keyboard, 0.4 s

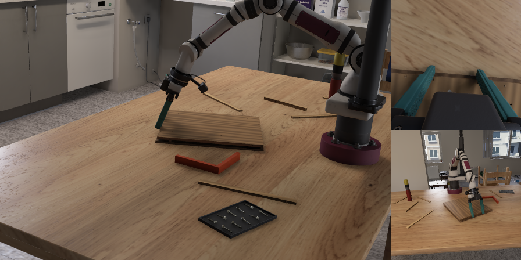R -76 543 1650, -34 94 2, 6 0 100, 76. Camera 567, 2 32 95, 100 -6 0

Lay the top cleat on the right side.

> a6 r17 w6 e1
